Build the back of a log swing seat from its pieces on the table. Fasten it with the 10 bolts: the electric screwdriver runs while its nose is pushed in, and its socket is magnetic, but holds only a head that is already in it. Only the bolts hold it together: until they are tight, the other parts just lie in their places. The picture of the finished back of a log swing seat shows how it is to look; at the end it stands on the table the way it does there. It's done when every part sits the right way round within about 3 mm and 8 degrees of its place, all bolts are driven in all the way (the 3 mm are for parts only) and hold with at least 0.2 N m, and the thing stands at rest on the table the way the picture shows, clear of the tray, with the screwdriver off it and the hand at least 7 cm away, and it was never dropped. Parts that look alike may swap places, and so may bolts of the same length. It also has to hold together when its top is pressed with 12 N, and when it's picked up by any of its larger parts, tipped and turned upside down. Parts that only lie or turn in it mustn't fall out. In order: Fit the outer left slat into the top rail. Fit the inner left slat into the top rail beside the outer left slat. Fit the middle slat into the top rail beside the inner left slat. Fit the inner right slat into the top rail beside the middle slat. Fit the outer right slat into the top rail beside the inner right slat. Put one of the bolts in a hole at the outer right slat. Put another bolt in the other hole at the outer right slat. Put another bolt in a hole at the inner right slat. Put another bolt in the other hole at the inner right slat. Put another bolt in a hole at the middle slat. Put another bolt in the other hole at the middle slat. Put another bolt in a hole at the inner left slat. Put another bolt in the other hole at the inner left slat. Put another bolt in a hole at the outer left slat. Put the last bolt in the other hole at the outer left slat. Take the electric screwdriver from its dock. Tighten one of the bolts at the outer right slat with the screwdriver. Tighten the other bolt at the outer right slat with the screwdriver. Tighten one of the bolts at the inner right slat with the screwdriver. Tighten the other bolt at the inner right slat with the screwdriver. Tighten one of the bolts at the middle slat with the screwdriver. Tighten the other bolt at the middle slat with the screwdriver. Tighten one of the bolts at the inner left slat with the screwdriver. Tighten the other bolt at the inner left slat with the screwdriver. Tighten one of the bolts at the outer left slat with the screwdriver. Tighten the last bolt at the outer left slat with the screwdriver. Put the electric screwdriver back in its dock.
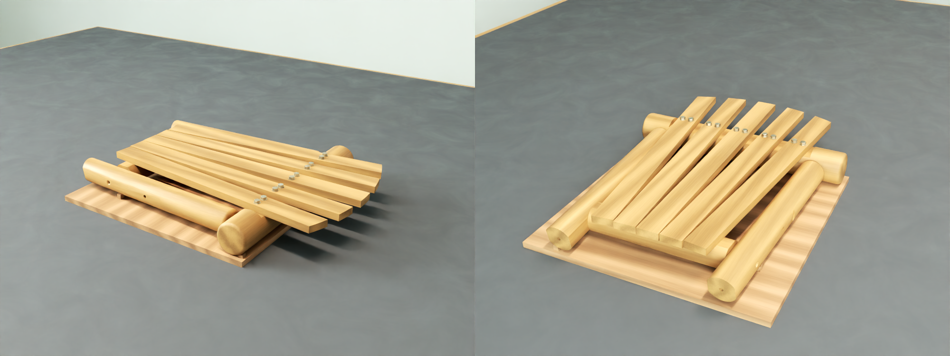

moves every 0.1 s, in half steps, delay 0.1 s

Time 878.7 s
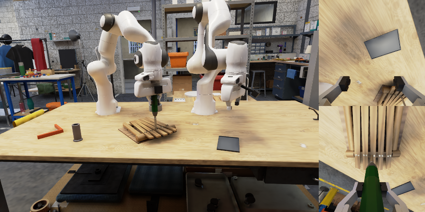C516 R492568495501600499583500557029e437464586 L585572478500600501435500424080e579452572

hold
hold
hold
R499508502
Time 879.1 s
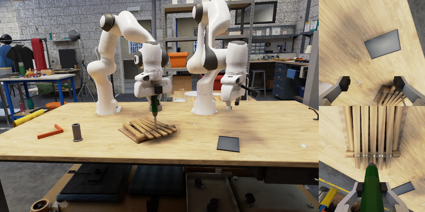C516 R492568495501600499583500556029e438464586 L585572478500600501435500424080e579452572

hold
hold
hold
hold
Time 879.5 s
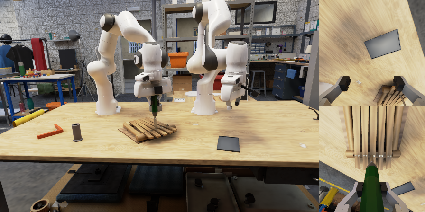C516 R492568495501600499583500557029e437464586 L585572478500600501435500424080e579452572

hold
hold
hold
hold
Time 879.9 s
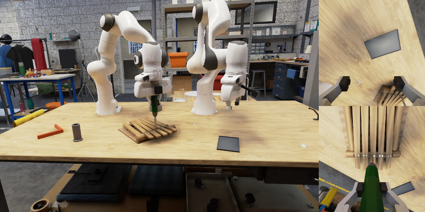C516 R492568495501600499583500557029e437464586 L585572478500600501435500424080e579452572

hold
hold
hold
hold
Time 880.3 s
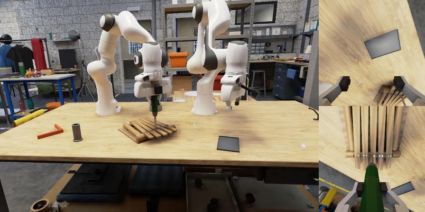C516 R492568495501600499582500557029e437464586 L585572478500600501435500424080e579452572

hold
hold
hold
R500506500
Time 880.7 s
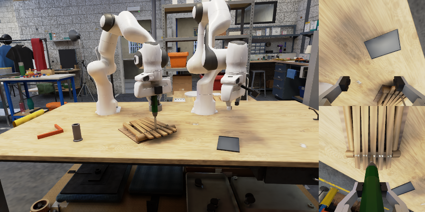C516 R492568495501600499583500557029e437464586 L585572478500600501435500424080e579452572

R500508500
hold
hold
hold
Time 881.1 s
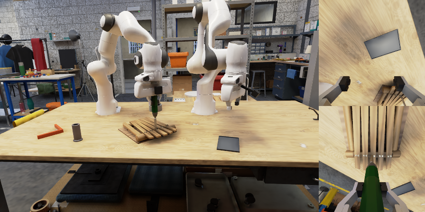C516 R492569495501600499582500557029e438464586 L585572478500600501435500424080e579452572

R501508503
hold
hold
R500508500
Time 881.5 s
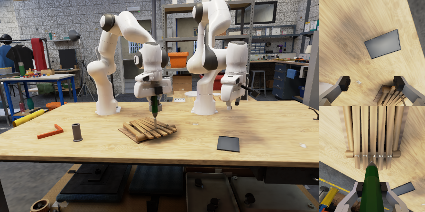C516 R492569495500600499583500556029e438464586 L585572478500600501435500424080e579452572

hold
hold
hold
hold
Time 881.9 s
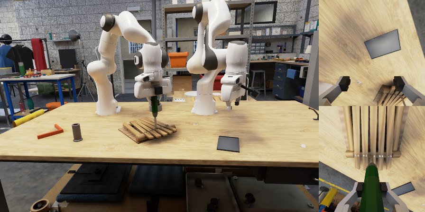C516 R492569495501600499583500556029e438464586 L585572478500600501435500424080e579452572

R500508500
hold
R499508502
hold
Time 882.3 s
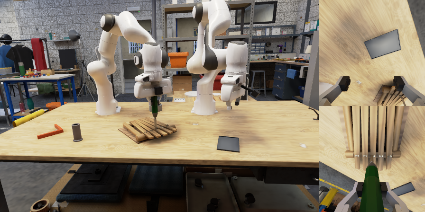C516 R492569495501600499583500557029e438464586 L585572478500600501435500424080e579452572

R499510502
hold
R500508500
hold
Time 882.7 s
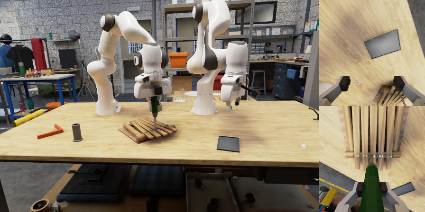C516 R492569495501600499583500557029e438464586 L585572478500600501435500424080e579452572

hold
hold
hold
R499510502
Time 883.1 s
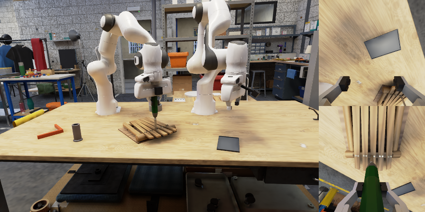C516 R492569495501600499582500557029e438464586 L585572478500600501435500424080e579452572

hold
hold
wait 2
R499510502
hold
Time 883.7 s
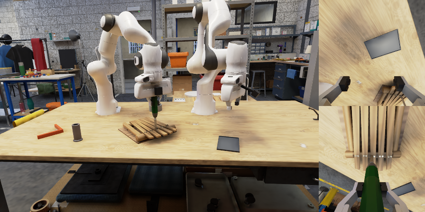C516 R492569495501600499582500557029e438464586 L585572478500600501435500424080e579452572

hold
hold
hold
hold
hold
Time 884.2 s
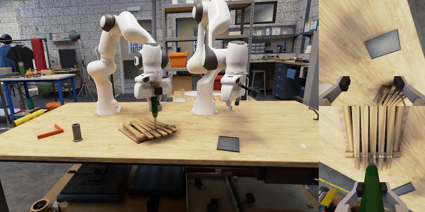C516 R492570495501600499582500557029e438464586 L585572478500600501435500424080e579452572

hold
hold
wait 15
R500508500
R500502500
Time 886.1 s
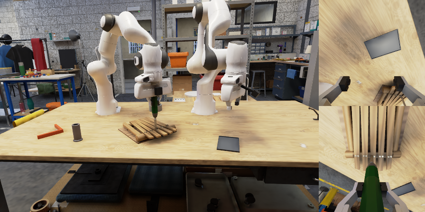C516 R492570495501600499583500557029e438464586 L585572478500600501435500424080e579452572

R500496500
R500492500
R500494500
R500492500
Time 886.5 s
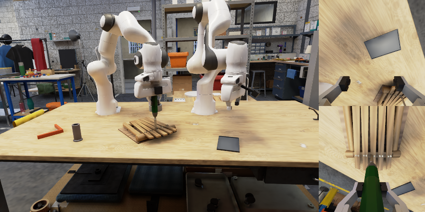C516 R492569495501600499583500557029e438464586 L585572478500600501435500424080e579452572

R500492500500498500500
R500492500500488500500
R500496500500480500500
R500498500500486500500
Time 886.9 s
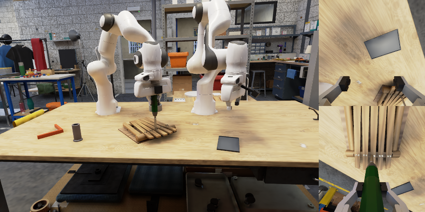C516 R492568495501600499580500560029e437463586 L585572478500600501435500424080e579452572

hold
hold
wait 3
R500496500
R502492501
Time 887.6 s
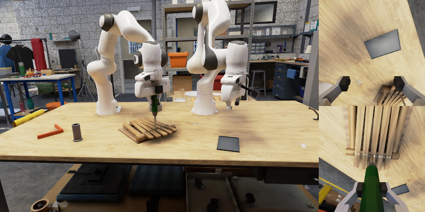C516 R492568495501600499576500564029e437463586 L585572478500600501435500424080e579452572

R506490496501502503500
R511490491507504504500
R517492487510508508500
R523494480513512511500
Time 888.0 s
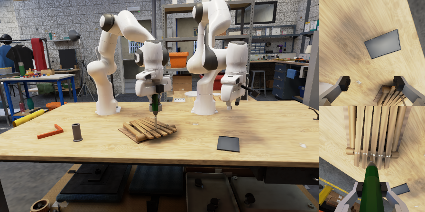C516 R494566494499600501577500563029e438464585 L585572478500600501435500424080e579452572

R525498483513512511500
R517502487510508508500
R511500493507504504500
R505500497
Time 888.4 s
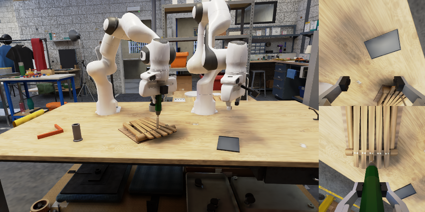C516 R498566490493599510582500557029e444470580 L585572478500600501435500424080e579452572

hold
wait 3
R500498500
hold
hold
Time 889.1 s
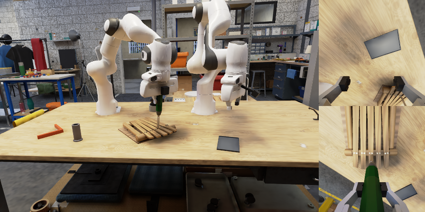C516 R498566490492599512583500556029e444472579 L585572478500600501435500424080e579452572

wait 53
R499500502
R498502506
R498504508
R496504505
R497502503
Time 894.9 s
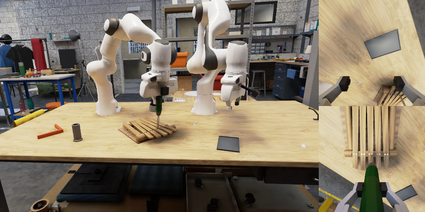C516 R498567491492599512583500556029e444471580 L585572478500600501435500424080e579452572

R499500504
R499500504
hold
R499500502
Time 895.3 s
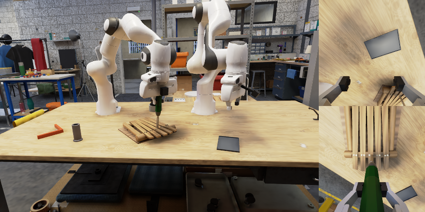C516 R498567492492599512583500556029e444471580 L585572478500600501435500424080e579452572

hold
R499500504
R496500505499500497500
R496500507495500496500
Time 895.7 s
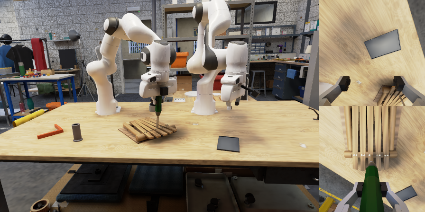C516 R497567492492599511583500556029e444470581 L585572478500600501435500424080e579452572

R494502511493500496500
R492502510493500496500
R492502510492500493500
R492502510492500493500
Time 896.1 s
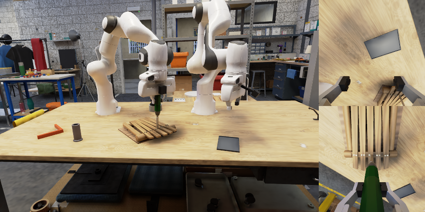C516 R496567494496600505583500556029e441467583 L585572478500600501435500424080e579452572

R494502513491500495500
R494504511493500496500e495490515
R494506506
R497504501499500497500
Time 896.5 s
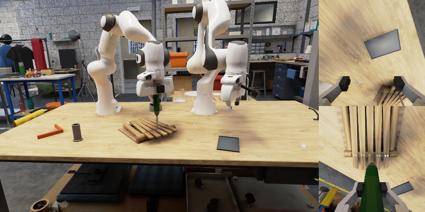C516 R495567496500600499583500556029e438464587 L585572478500600501435500424080e579452572

R500506500
R500506500
R500506500
R500506500
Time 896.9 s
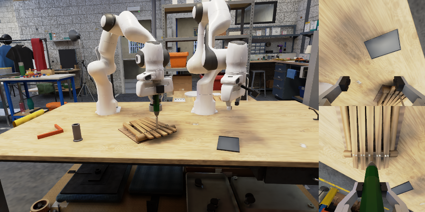C516 R494568496501600499583500556029e438464587 L585572478500600501435500424080e579452572

hold
hold
hold
hold
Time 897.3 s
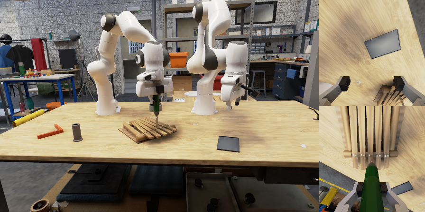C516 R494568496500600499583500556029e438464587 L585572478500600501435500424080e579452572

hold
hold
R499506502
R499508502
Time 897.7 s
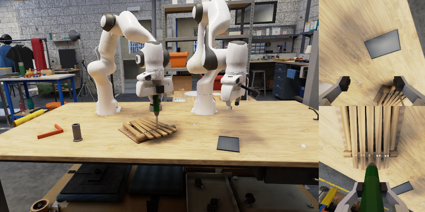C516 R494568496500600499583500556029e438464587 L585572478500600501435500424080e579452572

R500510500
hold
R500510500
R499510502
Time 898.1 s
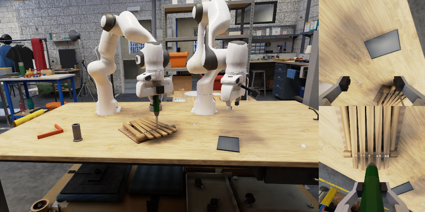C516 R494568496501600499583500556029e438464587 L585572478500600501435500424080e579452572

hold
hold
hold
hold
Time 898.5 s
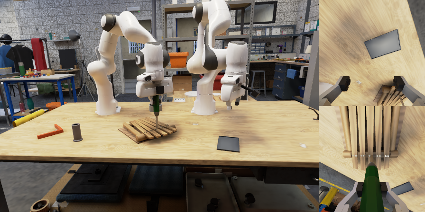C516 R494569496501600499583500556029e438464587 L585572478500600501435500424080e579452572

hold
hold
hold
hold
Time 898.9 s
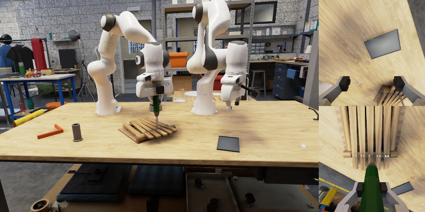C516 R494569496501600499583500556029e438464587 L585572478500600501435500424080e579452572

R500510500
hold
hold
R499508502
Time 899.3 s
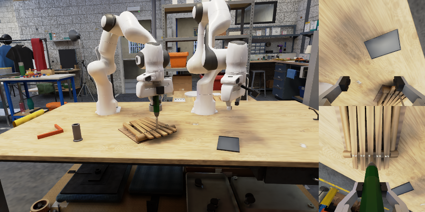C516 R494569496501600499583500556029e438464587 L585572478500600501435500424080e579452572

hold
hold
R500510500
hold
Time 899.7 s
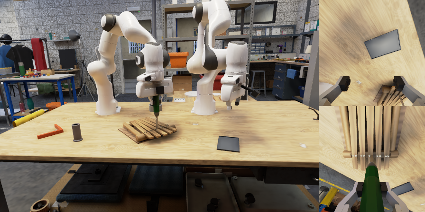C516 R494569496501600499583500556029e438464587 L585572478500600501435500424080e579452572

hold
hold
hold
hold
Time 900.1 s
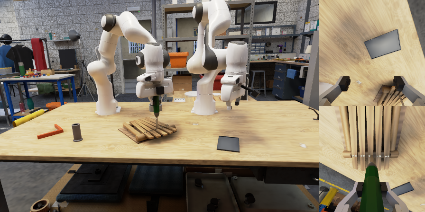C516 R494569496501600499583500556029e439464587 L585572478500600501435500424080e579452572

hold
R497510501
hold
R500510500
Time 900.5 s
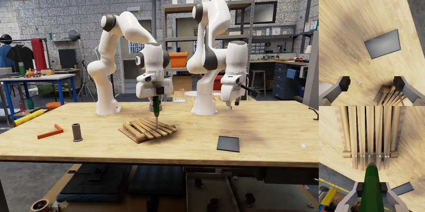C516 R494569496501600499583500556029e439464587 L585572478500600501435500424080e579452572

hold
hold
hold
hold
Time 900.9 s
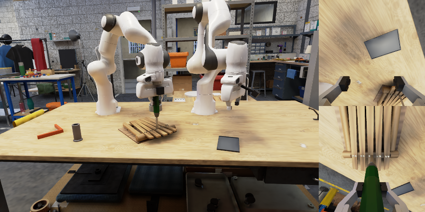C516 R494569496501600499583500556029e439464587 L585572478500600501435500424080e579452572

hold
hold
hold
hold
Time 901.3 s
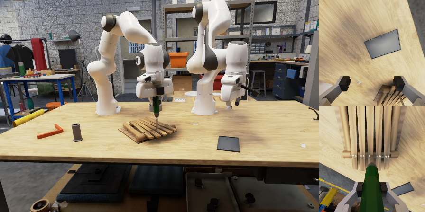C516 R494570496500600499583500557029e439464587 L585572478500600501435500424080e579452572

hold
hold
hold
hold
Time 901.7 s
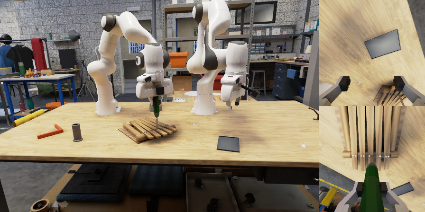C516 R494570496501600499583500556029e439464587 L585572478500600501435500424080e579452572

hold
hold
hold
hold
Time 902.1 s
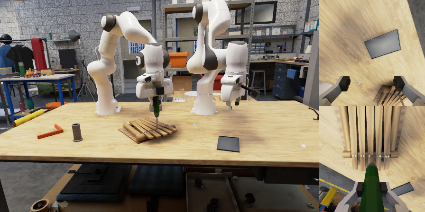C516 R494570496501600499583500556029e439464587 L585572478500600501435500424080e579452572

hold
hold
hold
hold
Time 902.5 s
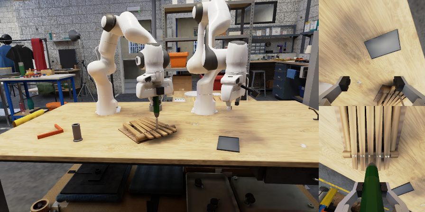C516 R494570496501600499583500556029e439464587 L585572478500600501435500424080e579452572

hold
hold
hold
hold
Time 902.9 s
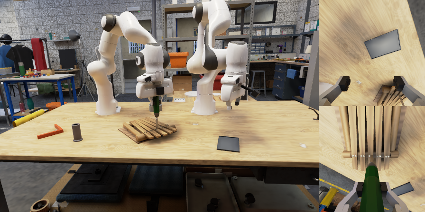C516 R494570496501600499583500556029e439464587 L585572478500600501435500424080e579452572

hold
hold
hold
hold
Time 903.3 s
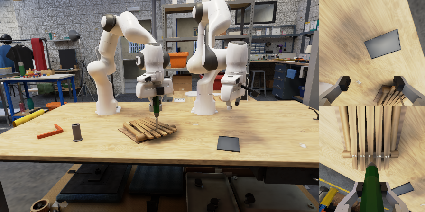C516 R494570496501600499583500556029e439464587 L585572478500600501435500424080e579452572

hold
R500500500
R500494500
R500492500
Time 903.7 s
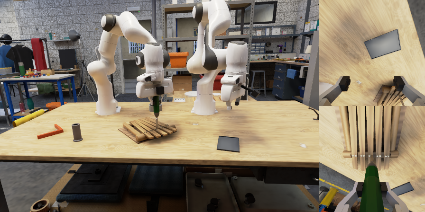C516 R495569496500600499583500556029e439464587 L585572478500600501435500424080e579452572

R500492500
hold
R500492500500496500500
R500492500500486500500
